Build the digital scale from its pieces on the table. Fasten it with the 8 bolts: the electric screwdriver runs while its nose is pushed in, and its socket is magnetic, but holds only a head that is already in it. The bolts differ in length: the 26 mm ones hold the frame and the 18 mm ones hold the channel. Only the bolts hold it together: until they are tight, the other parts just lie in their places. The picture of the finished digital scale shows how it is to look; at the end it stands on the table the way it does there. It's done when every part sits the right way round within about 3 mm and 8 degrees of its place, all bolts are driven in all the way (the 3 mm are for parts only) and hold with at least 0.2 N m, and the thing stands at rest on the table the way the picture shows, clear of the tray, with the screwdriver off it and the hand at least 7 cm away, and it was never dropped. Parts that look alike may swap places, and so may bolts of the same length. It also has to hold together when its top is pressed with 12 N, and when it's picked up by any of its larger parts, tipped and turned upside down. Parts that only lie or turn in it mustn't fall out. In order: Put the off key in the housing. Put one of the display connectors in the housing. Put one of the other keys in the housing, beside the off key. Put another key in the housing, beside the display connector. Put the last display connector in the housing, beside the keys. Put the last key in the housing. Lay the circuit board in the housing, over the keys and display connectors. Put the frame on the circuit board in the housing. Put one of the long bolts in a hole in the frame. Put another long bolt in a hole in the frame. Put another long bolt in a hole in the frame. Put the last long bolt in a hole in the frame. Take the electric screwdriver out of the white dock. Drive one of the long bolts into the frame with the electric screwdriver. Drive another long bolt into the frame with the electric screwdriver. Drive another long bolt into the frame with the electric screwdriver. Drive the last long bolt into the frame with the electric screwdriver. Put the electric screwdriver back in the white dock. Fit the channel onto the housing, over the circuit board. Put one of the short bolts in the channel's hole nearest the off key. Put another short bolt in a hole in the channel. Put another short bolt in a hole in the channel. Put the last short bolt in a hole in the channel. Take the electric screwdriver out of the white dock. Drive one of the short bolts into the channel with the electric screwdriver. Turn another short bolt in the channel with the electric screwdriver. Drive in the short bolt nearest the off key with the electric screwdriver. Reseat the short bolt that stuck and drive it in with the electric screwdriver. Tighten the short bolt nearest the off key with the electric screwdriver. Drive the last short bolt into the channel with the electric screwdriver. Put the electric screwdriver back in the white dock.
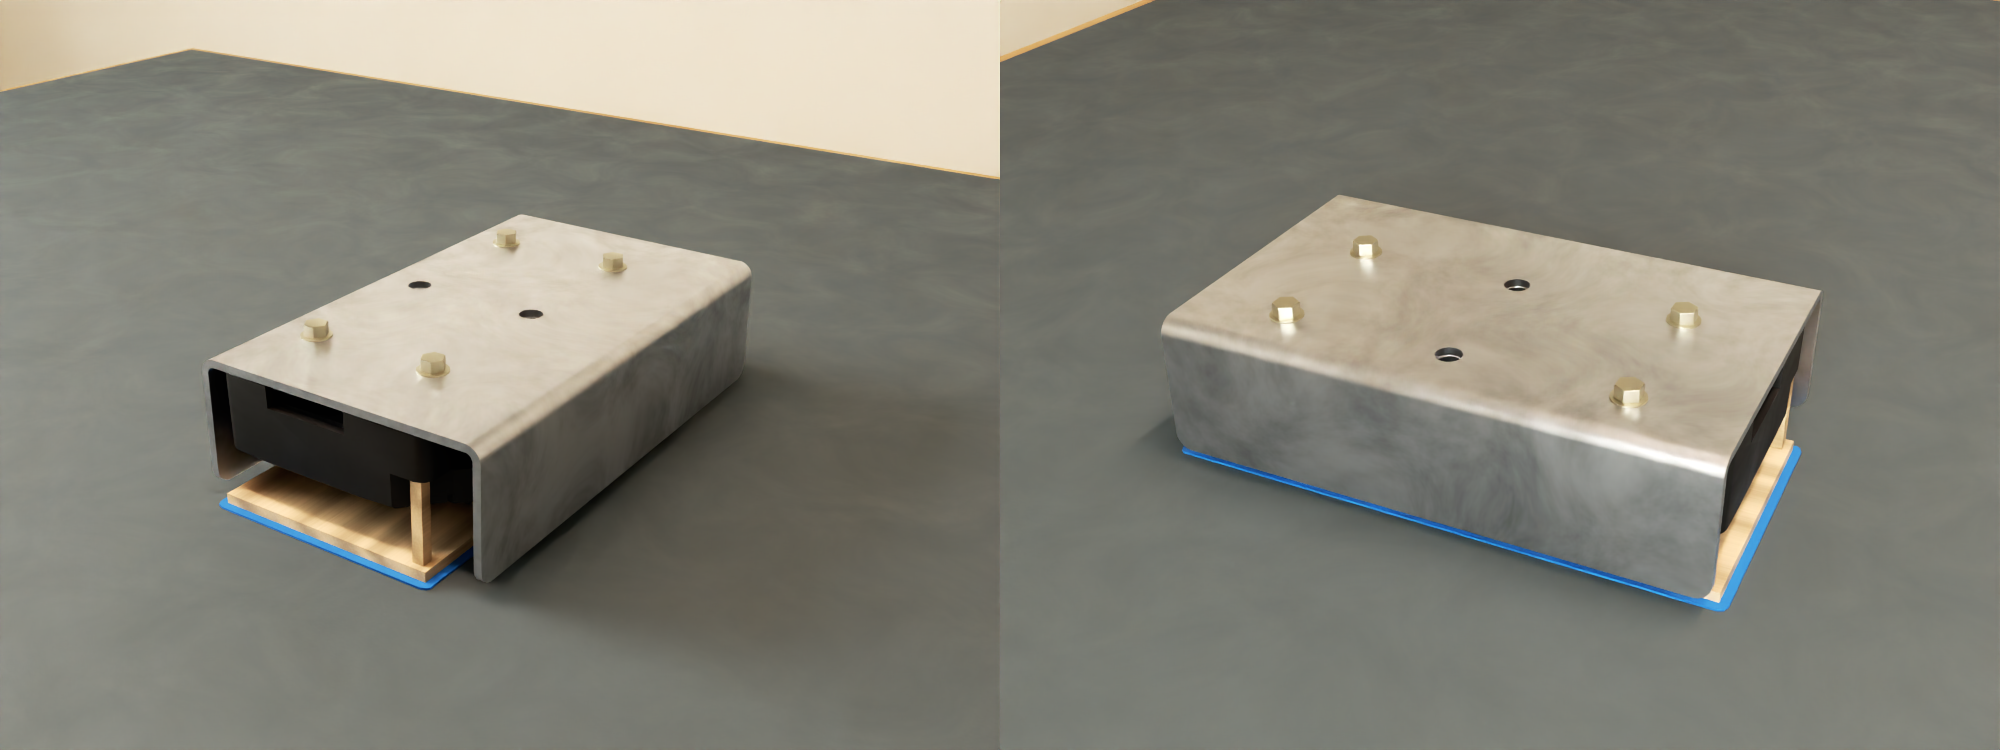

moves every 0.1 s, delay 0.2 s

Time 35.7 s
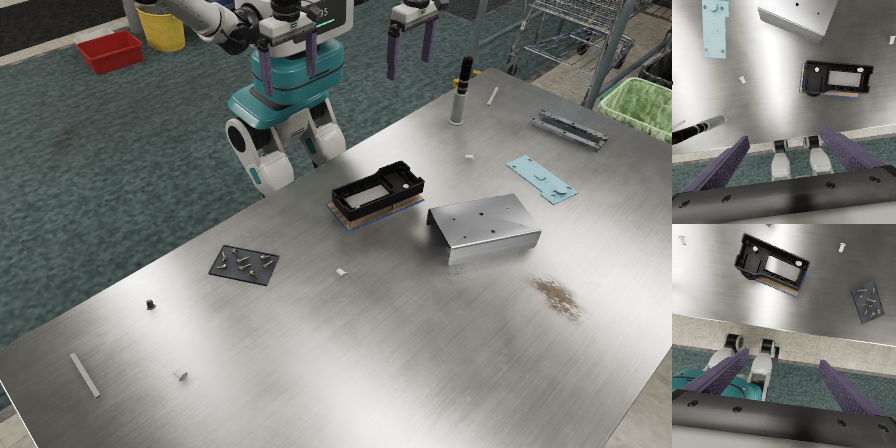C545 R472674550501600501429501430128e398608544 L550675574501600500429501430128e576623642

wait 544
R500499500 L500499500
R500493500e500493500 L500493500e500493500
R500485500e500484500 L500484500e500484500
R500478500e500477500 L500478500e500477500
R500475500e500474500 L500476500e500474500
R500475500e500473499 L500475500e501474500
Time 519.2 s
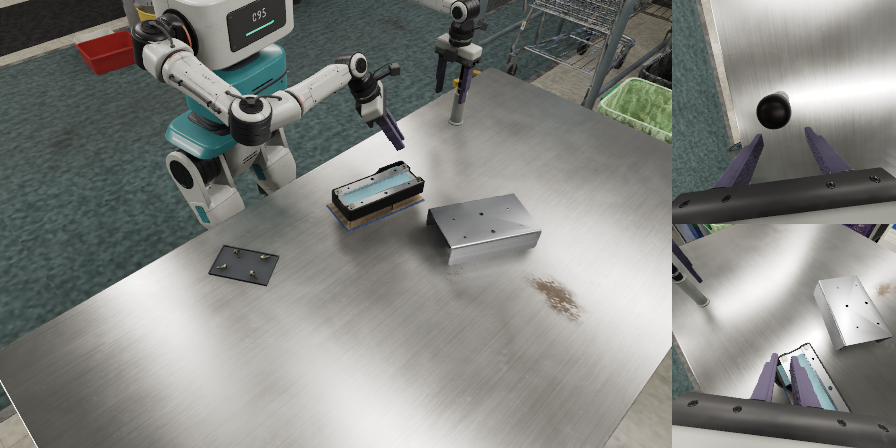C545 R546710538552585505496508400023e458655481 L589716609500600500570500428076e537651664

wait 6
L502500502
L506500505
L511499510
L517499516
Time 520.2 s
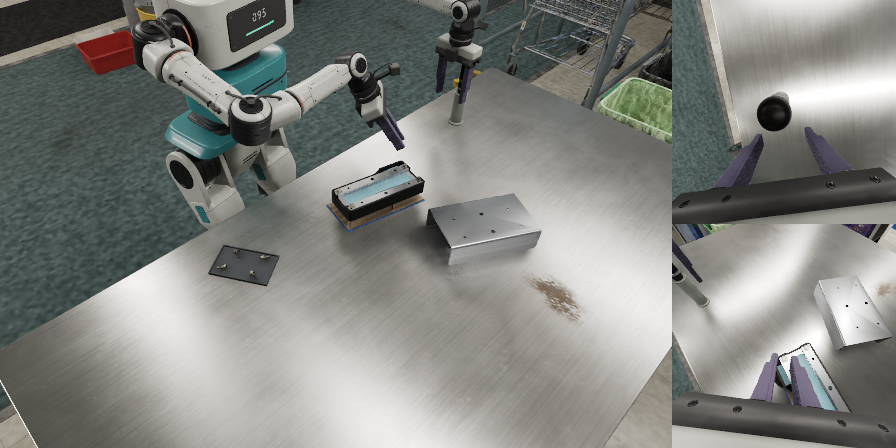C545 R546710538552585505497508400023e458655481 L590716611500600500570500428076e537651664

L520500519
L519500517
L514500513
L508500508
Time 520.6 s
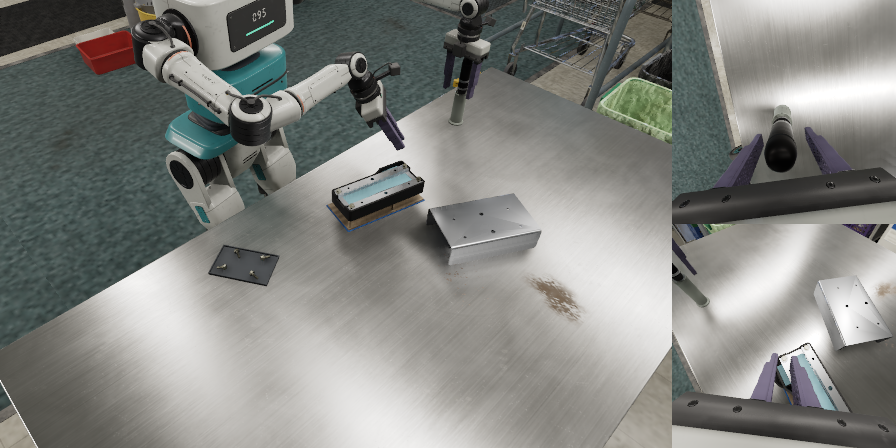C545 R546710538552585505497508400023e458655481 L598716618500600500570500428076e538650663

L504500503501500499460
L501500501501500500460
L500500500500500500460
L500500500500500500460
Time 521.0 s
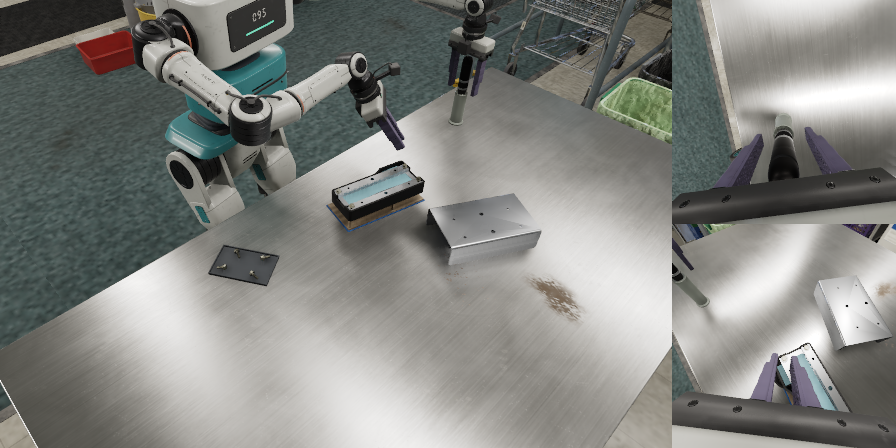C545 R546710538552585505496508400023e458655481 L600716620500600501570501428072e538650662

L500500500500500500463
hold
hold
hold
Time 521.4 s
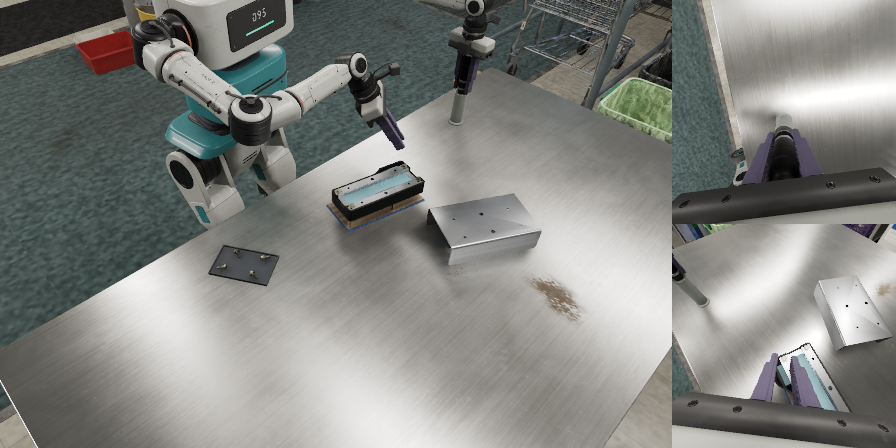C545 R546710538552585505497508400023e458655481 L600716620500600501570501428031e538650662

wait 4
L500498500
L500493499
L500483499
L500472500
L500467501
L500465501
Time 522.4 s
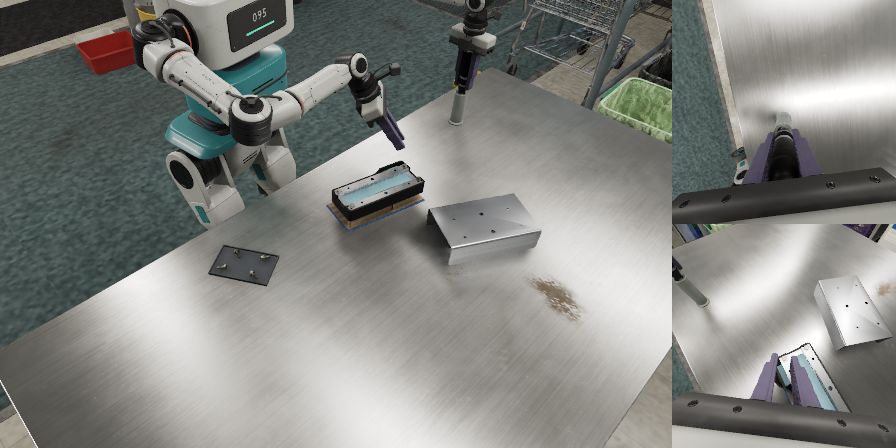C545 R546710538552585505496508400023e458655481 L600709620500600501570500428031e539649662

L500465500
L500465499
L499466500
L499466501
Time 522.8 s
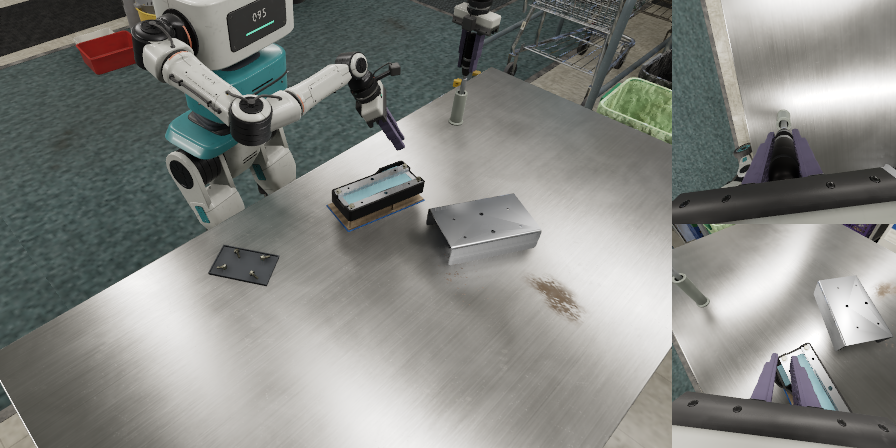C545 R546710538552585505496508400023e458655481 L600694620500600500570500428031e540645661

L500470500
L500479499
L500488500
hold
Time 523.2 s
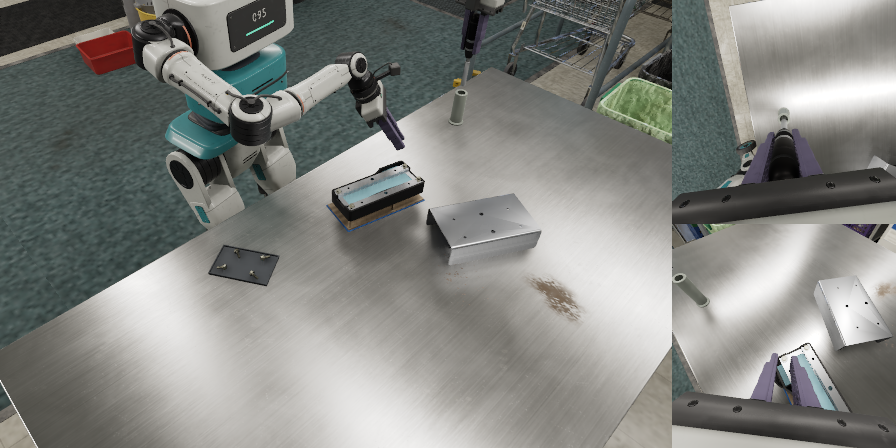C545 R546710538552585505496508400023e458655481 L600682620500600500570500428031e541641658

L500498500
hold
hold
Le502513493
L500499500
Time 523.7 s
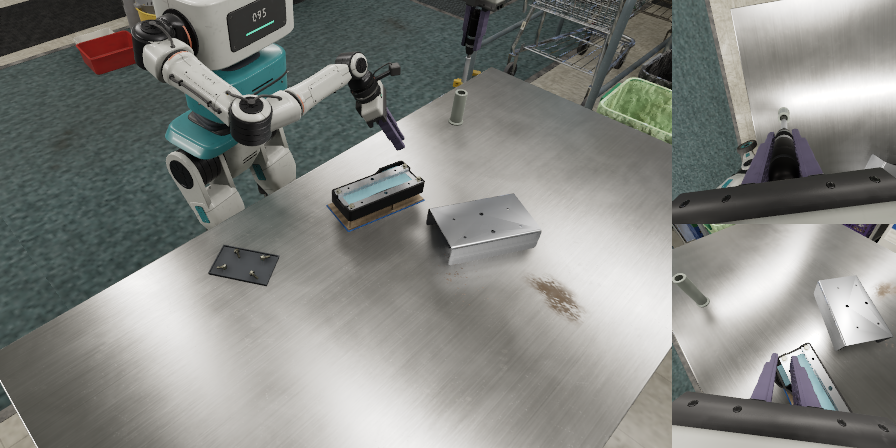C545 R546710538552585505497508400023e458655481 L600681620500600501570501428031e541640658

hold
hold
hold
hold
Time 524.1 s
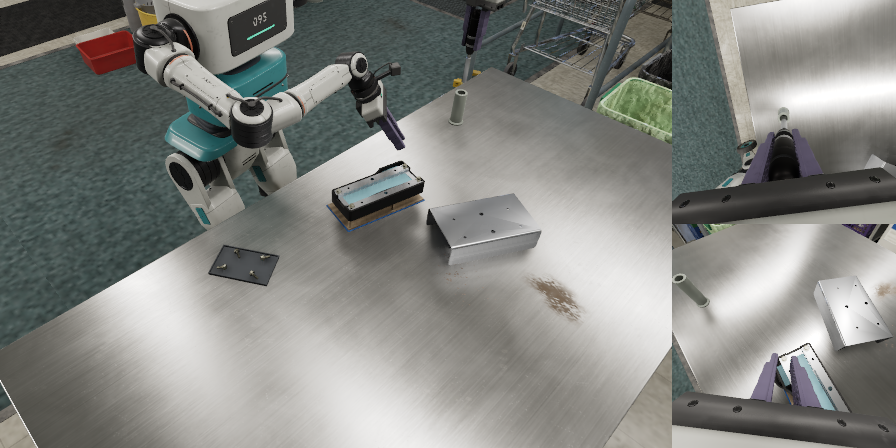C545 R546710538552585505496508400023e458656481 L600681620500600501570501428031e542644656

hold
hold
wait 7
R497500496501501502500 L497499496
R493501490502503503500 L493500490
